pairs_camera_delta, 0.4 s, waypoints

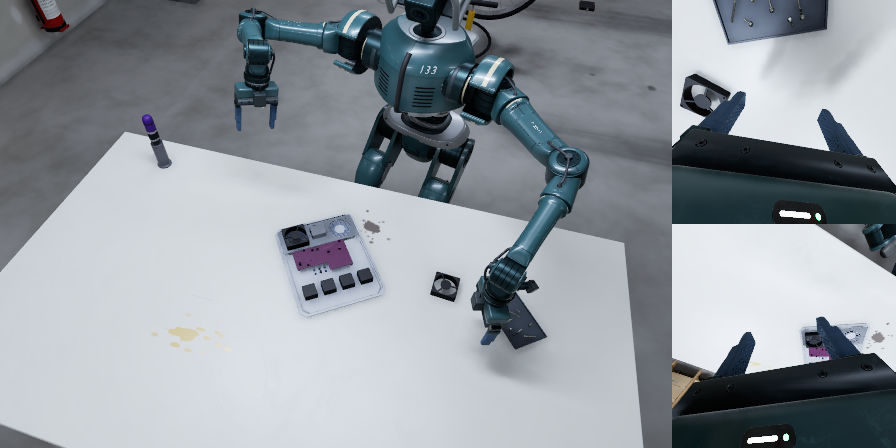R -229 -283 1332, -14 76 64, 92 -14 36, 84. L 359 237 1151, -2 62 79, 0 79 -62, 99. Base. Camera 1136, 0 -62 -78

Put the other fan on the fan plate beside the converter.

L: position x=-55 y=-98 z=+99 rotation rx=+0.0 ry=+13.3 rz=+15.1 grip=-7 | base forward=+0 left=+0 turn_left=+0.0
